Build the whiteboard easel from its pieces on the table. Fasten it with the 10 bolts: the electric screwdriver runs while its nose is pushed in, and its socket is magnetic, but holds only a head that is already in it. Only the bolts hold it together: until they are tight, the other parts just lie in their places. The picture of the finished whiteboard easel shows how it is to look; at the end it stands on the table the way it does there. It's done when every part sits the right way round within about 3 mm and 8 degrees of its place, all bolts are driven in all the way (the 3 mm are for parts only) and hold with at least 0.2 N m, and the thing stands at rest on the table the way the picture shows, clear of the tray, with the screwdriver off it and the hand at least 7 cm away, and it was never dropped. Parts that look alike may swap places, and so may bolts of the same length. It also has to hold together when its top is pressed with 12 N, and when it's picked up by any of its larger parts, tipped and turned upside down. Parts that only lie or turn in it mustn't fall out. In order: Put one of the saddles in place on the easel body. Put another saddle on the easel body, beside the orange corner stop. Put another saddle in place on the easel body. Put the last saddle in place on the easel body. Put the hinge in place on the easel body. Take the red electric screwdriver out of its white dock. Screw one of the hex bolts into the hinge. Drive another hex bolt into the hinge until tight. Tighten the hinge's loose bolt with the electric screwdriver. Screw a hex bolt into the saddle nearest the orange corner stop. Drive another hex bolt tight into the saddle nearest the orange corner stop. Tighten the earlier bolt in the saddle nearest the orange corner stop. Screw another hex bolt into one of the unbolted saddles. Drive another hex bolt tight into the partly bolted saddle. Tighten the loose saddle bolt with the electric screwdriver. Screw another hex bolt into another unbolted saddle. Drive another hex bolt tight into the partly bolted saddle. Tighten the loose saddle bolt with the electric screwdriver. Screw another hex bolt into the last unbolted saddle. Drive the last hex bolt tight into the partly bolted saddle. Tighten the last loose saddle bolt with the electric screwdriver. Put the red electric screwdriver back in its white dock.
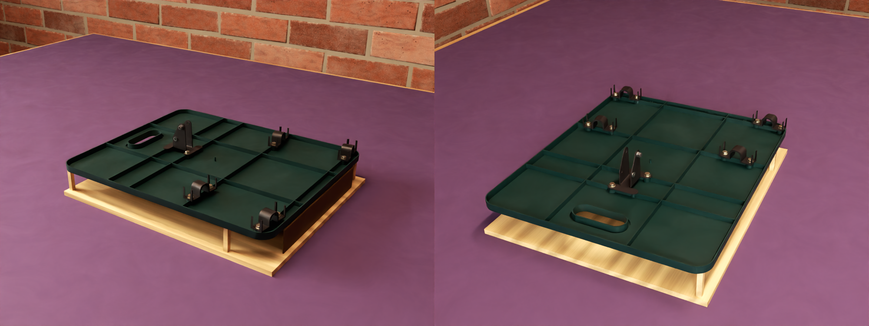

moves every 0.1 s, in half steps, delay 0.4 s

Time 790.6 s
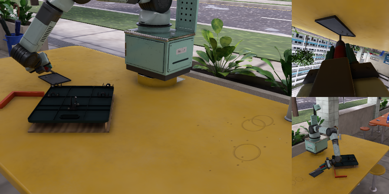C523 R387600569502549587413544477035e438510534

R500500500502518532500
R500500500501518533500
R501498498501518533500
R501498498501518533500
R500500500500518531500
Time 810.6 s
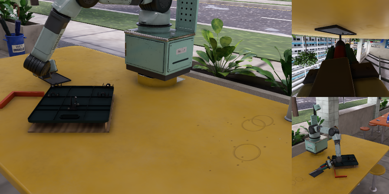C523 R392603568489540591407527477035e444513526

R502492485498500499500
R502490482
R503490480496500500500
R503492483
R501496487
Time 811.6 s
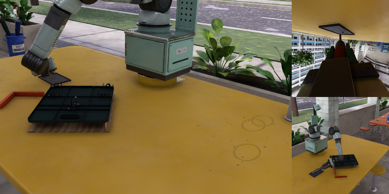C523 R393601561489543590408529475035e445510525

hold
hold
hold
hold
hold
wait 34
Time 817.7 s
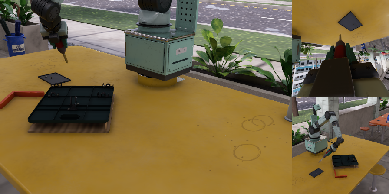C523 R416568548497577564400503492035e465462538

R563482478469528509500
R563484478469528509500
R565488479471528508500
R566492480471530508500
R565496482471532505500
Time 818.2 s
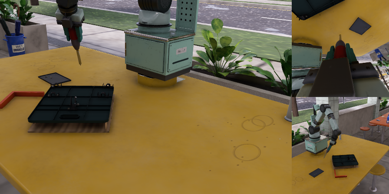C523 R433561542501592538402494517035e477446551

R567500483472530507500
R568504478476528504500
R570508470480524502500
R561512470487516502500
R548514476492510502500
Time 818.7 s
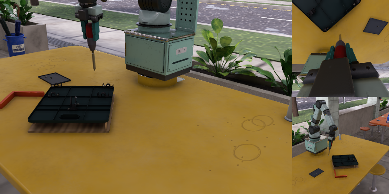C523 R451560537501599511411495545035e489437563

R533512481
R524510484
R516510489500500500500
R507510493
R501508498
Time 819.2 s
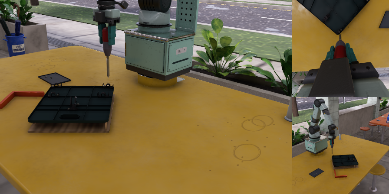C523 R465563530499600500418500557035e494436564

R500506500
R500504500
R500502500
R500500500
hold
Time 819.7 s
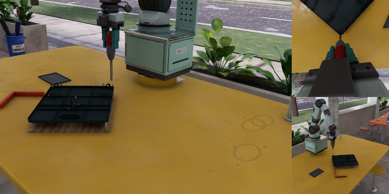C523 R467566528499600500418500558035e494437562

hold
hold
hold
hold
hold
hold
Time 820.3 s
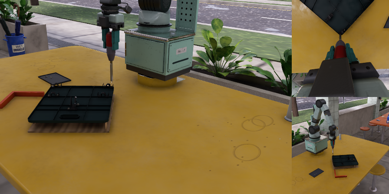C523 R467566528499600500418500558035e493437561

hold
hold
hold
hold
hold
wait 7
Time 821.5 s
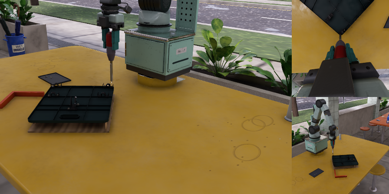C523 R467566528499600500418500557035e493437561

hold
hold
hold
hold
hold
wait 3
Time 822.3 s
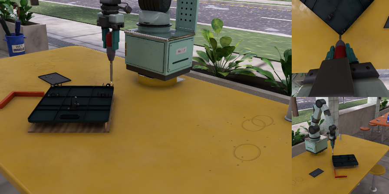C523 R467566528499600500418500557035e493437561

hold
hold
hold
hold
hold
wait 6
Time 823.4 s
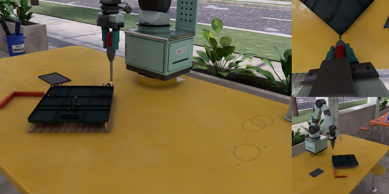C523 R467566528499600500418500557035e493437561

hold
hold
hold
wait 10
R500500500
R501506498
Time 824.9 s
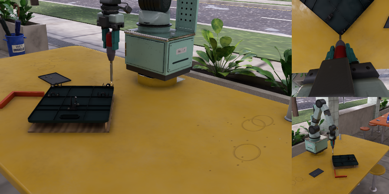C523 R467566528499600500418500557035e493437561

R501512498
R500514500
R498510499
R500506500
R500504500
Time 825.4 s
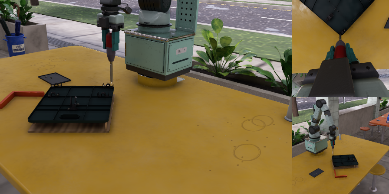C523 R468568528499600500418500557035e492438560

hold
hold
hold
hold
hold
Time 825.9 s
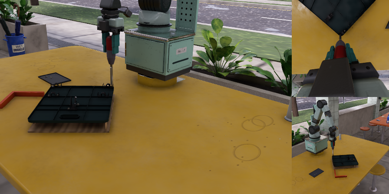C523 R467570528499600500418500557035e491439558

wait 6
R503498499
hold
R500500500
R500502500
R500502500
R500502500
R500504500
hold
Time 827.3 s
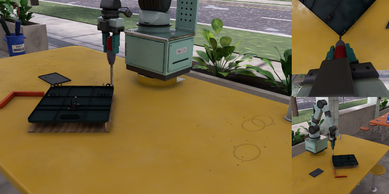C523 R468570528499600500418500558035e491439557

hold
hold
hold
hold
hold
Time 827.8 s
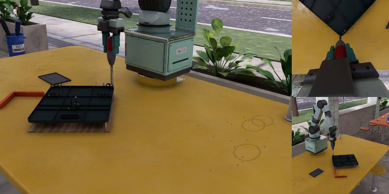C523 R468570528499600500418500557035e491439557

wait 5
R500500500
R500496500
R500496500
hold
R498500499
hold
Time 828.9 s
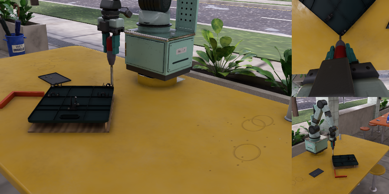C523 R468570528499600500418500557035e491439557

R500502500
R500502500
hold
hold
hold
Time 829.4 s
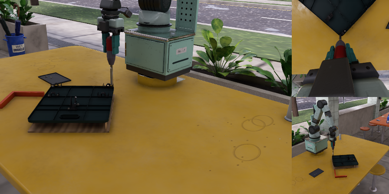C523 R468570528499600500418500557035e491439557

hold
hold
hold
hold
hold
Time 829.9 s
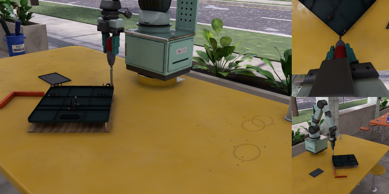C523 R468571528499600500418500557035e491439557

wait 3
R501498503
hold
R502500501
R502502501
R500502500
R500502500
R502500501
hold
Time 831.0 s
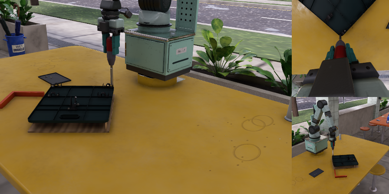C523 R468571528499600500418500558035e491439557

R499498502
R497498501
R497498498
R498500496
R502500497
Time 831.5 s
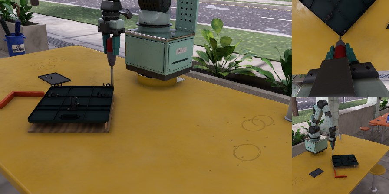C523 R468572528499600500418500557035e490439557

R504498498
R502498501
hold
hold
hold
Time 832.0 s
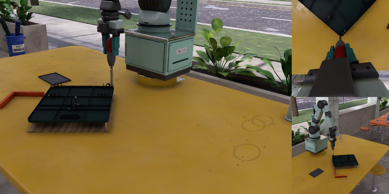C523 R468572528499600500418499558035e490440556

hold
hold
Re492500505
hold
hold
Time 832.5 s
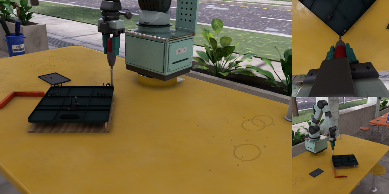C523 R468572528499600500418500557035e490440556

hold
hold
hold
R500500500
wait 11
R500502500
R500504500
R500506500
R500506500
R500506500
R500506500
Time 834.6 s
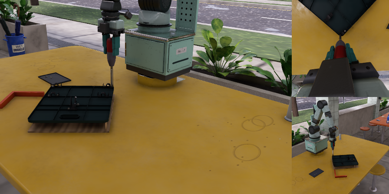C523 R468572528499600500418500557035e489440557

hold
R500506500
hold
hold
hold
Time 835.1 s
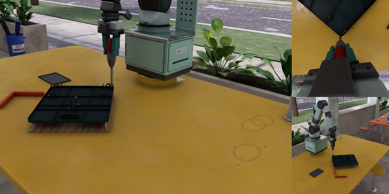C523 R468572528499600500418499557035e489440556

hold
R500506500
hold
hold
R500506500
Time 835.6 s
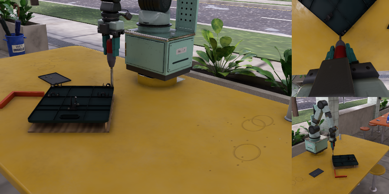C523 R468573528499600500418500558035e489440556

hold
hold
hold
R500506500
hold
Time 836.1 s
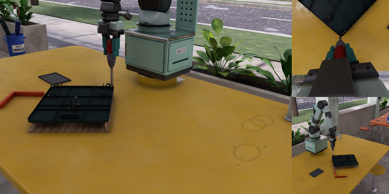C523 R468573528499600500418500557035e488440556

hold
R500506500
hold
hold
hold
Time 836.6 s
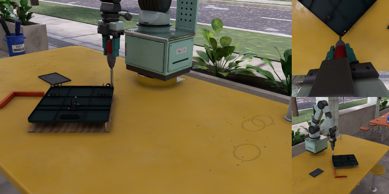C523 R468573528499600500418500557035e488440556

R500506500
hold
R500506500
hold
R500506500
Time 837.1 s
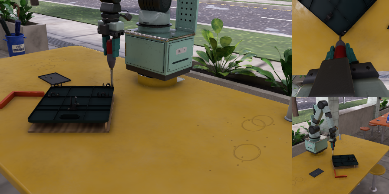C523 R468573528499600500418500557035e488440555

hold
hold
R500502500
R500498500
R500496500
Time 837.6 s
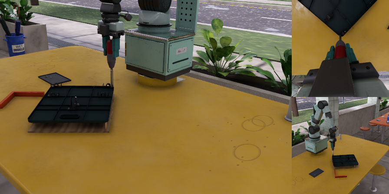C523 R468574528499600500418500557035e488441555

R500498500
R500500500
hold
hold
hold
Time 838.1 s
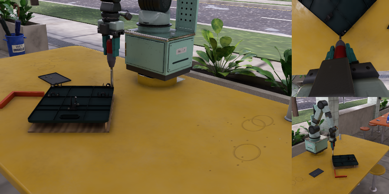C523 R468573528499600500418500557035e489440556

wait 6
R499500502
R495502504498500496500
R491502506495500492500
R486502510493500489500
R483504513490500486500
R479504515487502483500
R476504516488502481500
R476506516489500484500
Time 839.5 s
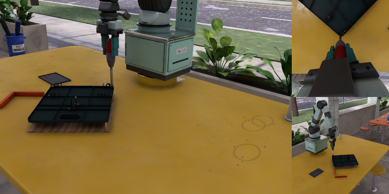C523 R466573529503600497418505557035e484440560

R478508517487500483500
R478508517489500484500
R477510514489500484500
R476510516489500484500
R479512515489500484500
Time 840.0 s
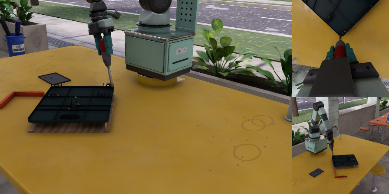C523 R461574533521597484421526556035e468444572

R482512515490500486500
R484510511493500489500
R490502508497500493500
R496498502
R499496502
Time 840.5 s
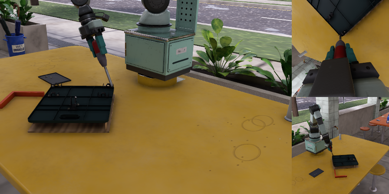C523 R455576537537589473427546551035e454451582

R500492500501500503500
R499490502
R498490499
hold
R500496500
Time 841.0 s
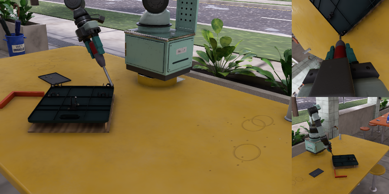C523 R454576538541586471430551550035e453452583

hold
hold
Re493504515
hold
hold
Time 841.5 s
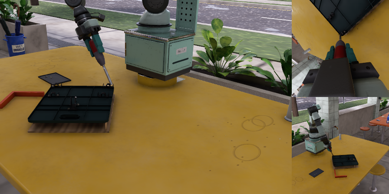C523 R454575538540587471429550550035e454451583

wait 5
R500496500
R502488497502500504500
R506478494506502509500
R514472490511504516500
R521470485519506523500
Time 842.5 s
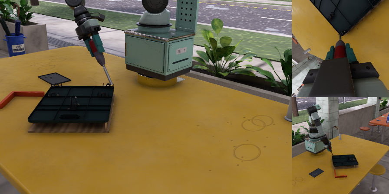C523 R454575538540587471429550550035e453452585

R524468477528508534500
R521470470530508539500e607458441
R516478470524506534500
R510488476518506525500
R504496482513506517500
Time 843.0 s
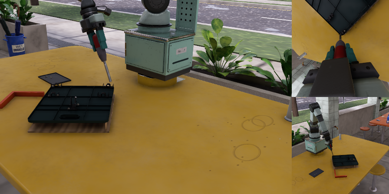C523 R458568534522596483424528559035e471441575

R498502487508504510500
R499508494504502505500
R498510499
R499508502
R499504502
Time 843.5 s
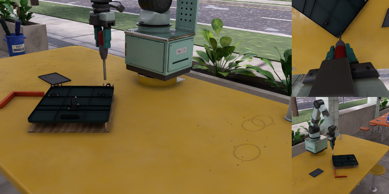C523 R460566529500600499424501565035e485438565

R500502500
hold
R500500500
hold
hold
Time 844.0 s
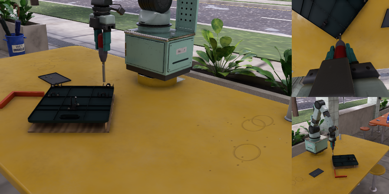C523 R460568529499600499424500565035e484439564

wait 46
R500500500
R502506501
R503510499
R503510499
R500508500
R497506501
hold
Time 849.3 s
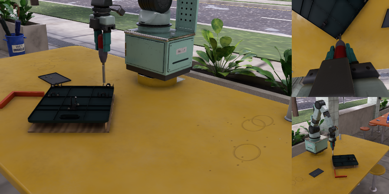C523 R460569529499600499424500565035e483440563

hold
R500498500
hold
hold
hold
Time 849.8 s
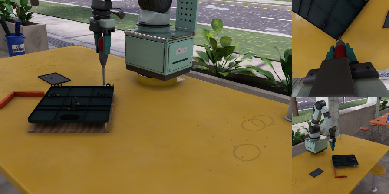C523 R459571529499600499424500565035e481440561

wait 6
R500500500
R500502500
R500502500
R500502500
R500502500
R500502500
R500504500
R500502500
R500504500
